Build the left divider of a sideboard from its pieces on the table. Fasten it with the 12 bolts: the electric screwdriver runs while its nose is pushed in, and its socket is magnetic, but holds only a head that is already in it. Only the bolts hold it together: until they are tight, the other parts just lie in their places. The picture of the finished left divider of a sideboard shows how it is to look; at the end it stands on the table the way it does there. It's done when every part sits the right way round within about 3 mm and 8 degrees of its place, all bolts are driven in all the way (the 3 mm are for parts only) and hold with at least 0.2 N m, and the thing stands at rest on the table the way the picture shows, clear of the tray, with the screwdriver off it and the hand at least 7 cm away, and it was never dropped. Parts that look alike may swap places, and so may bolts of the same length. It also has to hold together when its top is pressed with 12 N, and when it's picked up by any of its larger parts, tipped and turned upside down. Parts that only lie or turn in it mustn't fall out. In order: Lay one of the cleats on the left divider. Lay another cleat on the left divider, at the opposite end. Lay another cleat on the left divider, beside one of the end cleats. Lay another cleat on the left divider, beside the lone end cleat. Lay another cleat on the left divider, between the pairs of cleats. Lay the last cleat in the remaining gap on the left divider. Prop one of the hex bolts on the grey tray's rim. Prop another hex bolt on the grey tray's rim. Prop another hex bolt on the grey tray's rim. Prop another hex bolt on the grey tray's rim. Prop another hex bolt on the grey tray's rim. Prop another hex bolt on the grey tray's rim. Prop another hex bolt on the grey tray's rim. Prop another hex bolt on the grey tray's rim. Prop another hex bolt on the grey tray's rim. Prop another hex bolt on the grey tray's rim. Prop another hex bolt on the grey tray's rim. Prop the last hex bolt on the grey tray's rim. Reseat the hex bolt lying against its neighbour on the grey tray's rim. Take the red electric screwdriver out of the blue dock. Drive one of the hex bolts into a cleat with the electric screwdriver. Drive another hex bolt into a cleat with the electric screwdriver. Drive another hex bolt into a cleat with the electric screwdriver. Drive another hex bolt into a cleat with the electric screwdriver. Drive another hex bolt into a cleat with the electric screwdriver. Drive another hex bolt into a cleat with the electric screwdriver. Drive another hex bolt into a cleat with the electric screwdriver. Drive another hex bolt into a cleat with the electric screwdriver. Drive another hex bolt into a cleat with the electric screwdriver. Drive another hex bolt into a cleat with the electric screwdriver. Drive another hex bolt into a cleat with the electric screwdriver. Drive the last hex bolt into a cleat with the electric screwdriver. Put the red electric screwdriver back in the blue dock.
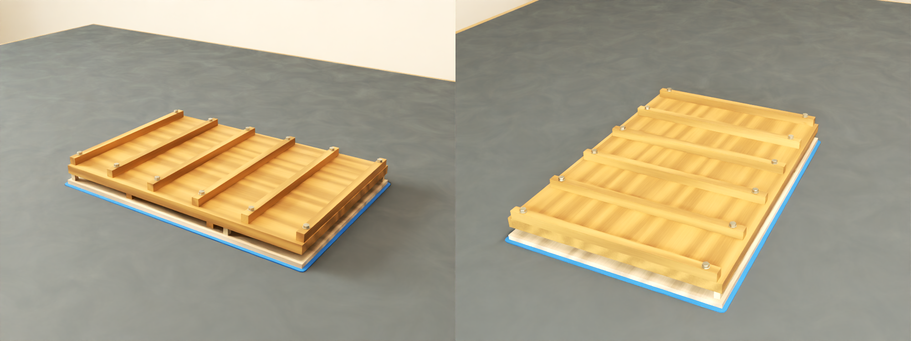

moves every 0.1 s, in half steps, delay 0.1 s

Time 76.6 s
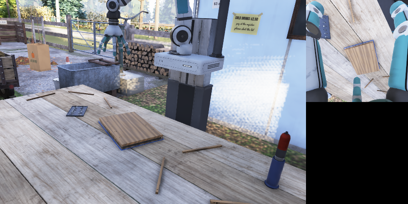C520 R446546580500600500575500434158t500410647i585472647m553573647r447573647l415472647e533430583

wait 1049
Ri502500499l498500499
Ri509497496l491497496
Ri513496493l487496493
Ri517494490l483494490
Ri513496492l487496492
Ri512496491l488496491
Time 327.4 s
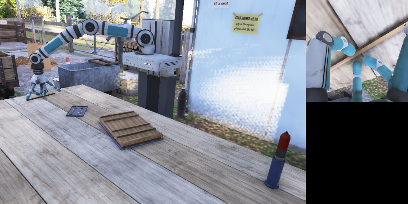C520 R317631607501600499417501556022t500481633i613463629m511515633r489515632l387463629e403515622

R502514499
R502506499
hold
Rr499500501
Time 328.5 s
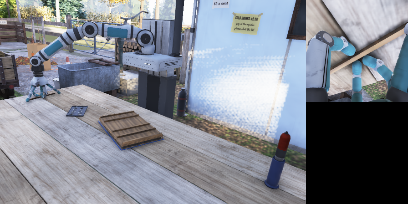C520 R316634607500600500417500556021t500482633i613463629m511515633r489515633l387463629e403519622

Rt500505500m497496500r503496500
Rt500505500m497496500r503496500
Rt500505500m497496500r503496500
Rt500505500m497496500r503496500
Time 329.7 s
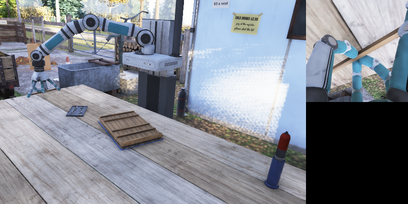C520 R321624604499600500418500557008t500488633i608465634m507510633r493510633l393465634e405507621

R581488441499506498500l499500499
R584496442500506500500
R584496444500508500500
R587494441499508498500
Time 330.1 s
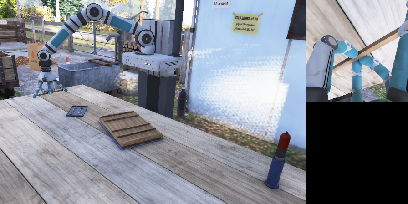C520 R336622593500600500421500561008t500488633i609464633m507510633r493510633l394465635e411493615

R589492438499506498500
R589494440500506500500
R587494441500506500500
R586494441499506498500
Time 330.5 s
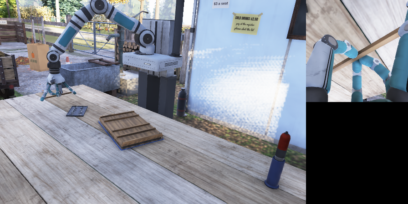C520 R358621578499600500424500566008t500488633i609464633m507510633r493510633l395466636e419483607

R584492442499506498500
R584494442500506500500
R584496444500508500500
R586494443499508498500
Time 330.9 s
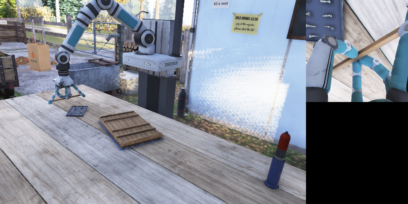C520 R374620567500600500427500569008t500488633i609464633m507510633r493510633l395466636e428477600

R587492441499506498500
R586492441499506498500r500499499
R586494443499506498500
R584494442498506501500
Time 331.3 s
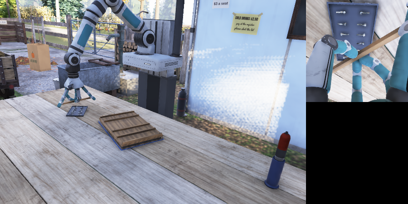C520 R396619552500600500432500573008t500488633i609464633m507510633r493510632l395466636e437472592

R583496440498506501500
R583496440499506498500
R584496442499506498500
R584496444499506498500
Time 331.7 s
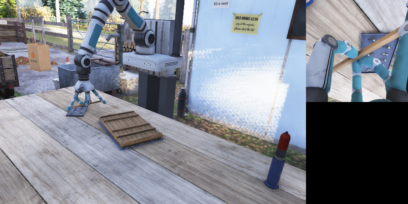C520 R414618538500600500435500576008t500488633i609464633m507510633r492510632l395466636e447471585

R584496444499508498500
R584496442500508500500
R586496441498506501500m500498499
R584494444497506499500
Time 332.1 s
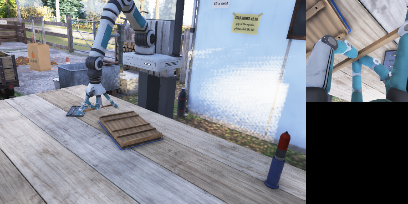C520 R430618527500600501439499579008t500488633i609464633m507510633r492510632l395466636e458471578

R581494447499506498500
R581494445499506498500
R582494444499506498500
R586494443500506500500
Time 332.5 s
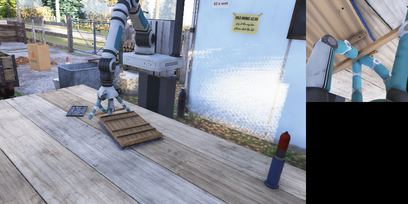C520 R449617514500600500443500582008t500488633i609464633m508510633r492510632l395466636e468472572

R586494443498506501500m499499499
R584494442497506499500
R577496446499506498500
R565496455499506498500
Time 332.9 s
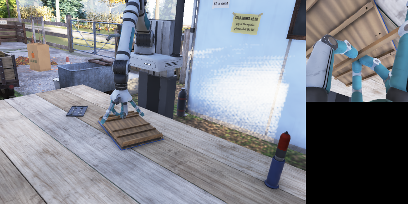C520 R470616499500600500447500585008t500488633i609464633m507510633r492510632l395466636e478475567

R547496469
R523496486498502501500
hold
hold
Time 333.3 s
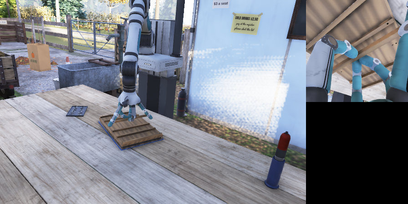C520 R479616493500600500449500586008t500488633i609464633m507510633r492510632l395466636e484479564

R499496503499500498500
hold
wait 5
Rr501499500
hold
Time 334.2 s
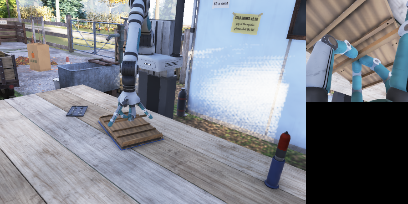C520 R478616493500600500450500586008t500488633i609464633m507510633r492510632l395466636e484479564

hold
Rr501499499
hold
hold
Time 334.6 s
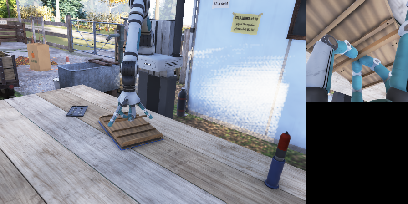C520 R478616493500600500449500586008t500488633i609464633m507510633r493510633l395466636e484479564

hold
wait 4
Rm500498499
hold
hold
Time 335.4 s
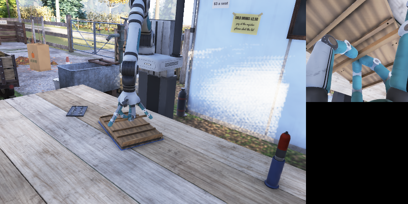C520 R478616493500600500449500586008t500488633i609464633m507510633r493510633l395466636e484479564

hold
Rm499499499
hold
hold
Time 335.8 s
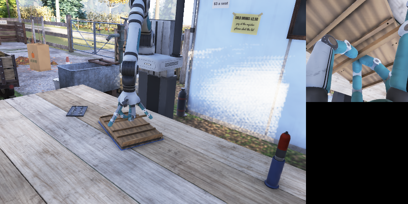C520 R478616493500600500449500586008t500488633i609464633m508509633r493510633l395466636e484479564

hold
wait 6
R498502507
R495510523497502499500
R490518537492504496500
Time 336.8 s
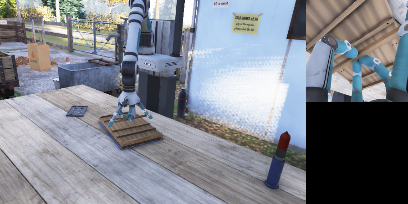C520 R478616494500600500449500586008t500488633i609464633m508510633r493510633l395466636e484479564

R488522544492504496500
R490524544492502496500
R490522537492502496500r500498499
R489520531495502498500
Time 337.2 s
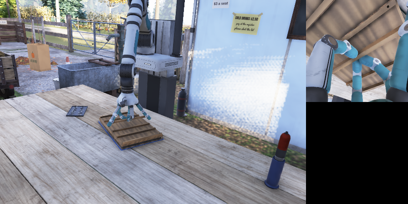C520 R476620501503600496452505587008t500488633i609464633m508510633r493510633l395466636e481476566

R493514523497502499500
R497508516497502499500
R498504511
R497500510
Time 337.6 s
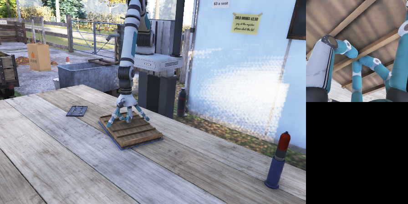C520 R475625507504600492453509588008t500488633i609464633m507510633r492510633l395466636e479476566

R498500507499500498500
R498500507
Rr501499499
R501498502498500501500
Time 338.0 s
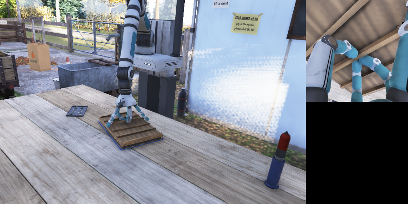C520 R474625508505599491453510588008t500488633i609464633m507510633r492510633l395466636e479476566

R501498502
hold
hold
hold
hold
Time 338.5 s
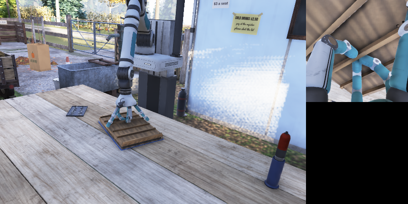C520 R474625508505599491453511588008t500488633i609464633m507510633r493510633l395466636e479476566

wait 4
R501500502
R501504502
R501508502
R501508502
R499504503
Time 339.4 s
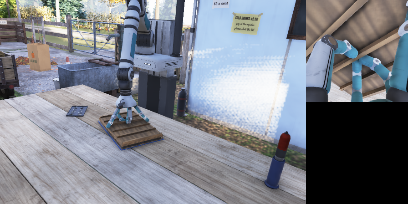C520 R474627508505599491453511588008t500488633i609464633m507510633r493510633l395466636e479477566

R499500503
hold
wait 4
Rt500501500l498499498
Rt500501500m500499500r500499500l499500500
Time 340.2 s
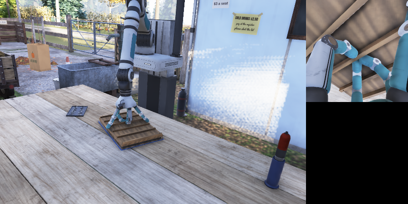C520 R474627508505599491453511588008t500488633i609464633m507510632r493510632l395466636e479477565

Rt500499500m500501500r500501500
Rm501501500r499501500
Rt500498500
Rm501501500r499501500
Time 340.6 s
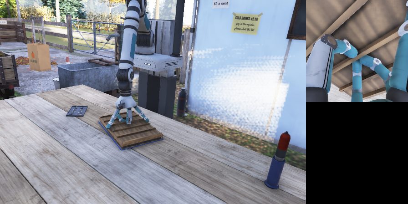C520 R474627508505599491453511588010t500487633i609464633m508510633r492511633l395466636e479477565

Rt500496500m502503500r498503500
Ri501500499
Ri502499498l496498496
Ri503499497l494498495
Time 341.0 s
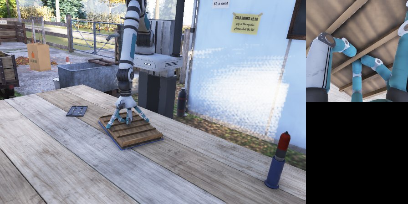C520 R474627508505599491453511588016t500484633i609464633m510513632r491513632l394466636e479477565

hold
R500496500
R500494500500498500500i504499497
R501494502497494499500l499500499
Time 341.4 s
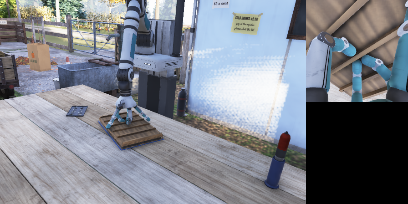C520 R474627508505599491453511588017t500483633i609464633m510513633r490514633l388464630e479477565

R503496501497494499500
R502498499497496499500
R503498497
hold
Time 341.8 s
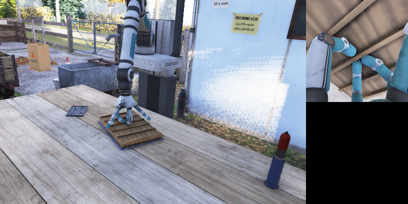C520 R475627507506599489450512586018t500483633i612463630m510513633r490514633l388464630e479477566

R501498502
R496502508
R494502513
R494502513
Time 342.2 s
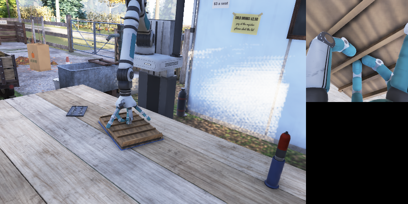C520 R475627507506599489450512586018t500483633i612463629m510514633r490514633l388464630e478477566

R496500508
R498498505
R499498503
R502498499
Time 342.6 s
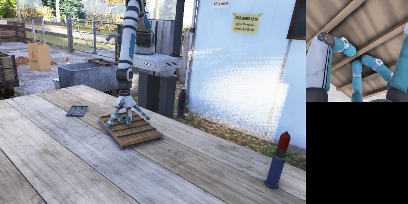C520 R474627509506599489450512586017t500483633i612463629m510513632r490514632l388464630e478477566

R504494499
R502488499
R499484503
R497486510
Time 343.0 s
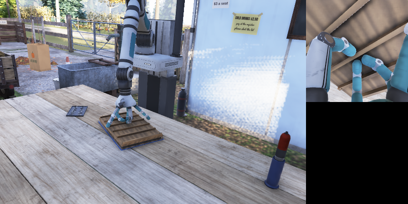C520 R474626508506599489450512586018t500483633i612463629m510513632r490514632l388464630e478476566

R494490513
R494496513
R494500513
R495504510
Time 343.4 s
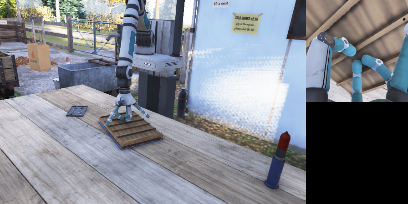C520 R473625510506599489450512586018t500483633i612463629m510513632r490514632l388464630e478474568

R498504505
R499504503
R500502500
R501502502
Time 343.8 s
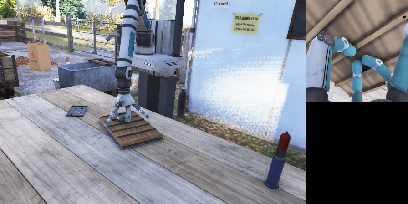C520 R472626511506599489450512586017t500483633i612463629m510513632r490514632l388464630e477475567

hold
R501500502
R501494502t500499501
R501480502
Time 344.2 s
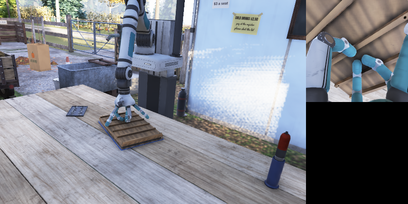C520 R473626511506599489450512586017t500484632i612463629m510513632r490514632l388464630e477475567

R501466497503500501500t500497500m501502500r499502500
R510464486505500502500t500498500
R518466473508500504500
R522470465508500506500
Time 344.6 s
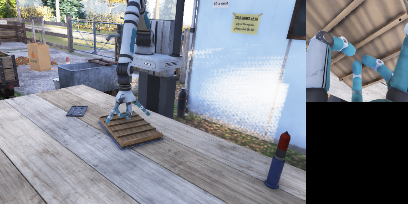C520 R474621509505599491450510586020t500481633i612463629m511514632r490515632l388464630e479472569

R524472464511500507500
R523476467510500505500
R518480473506500504500
R511488488503500503500
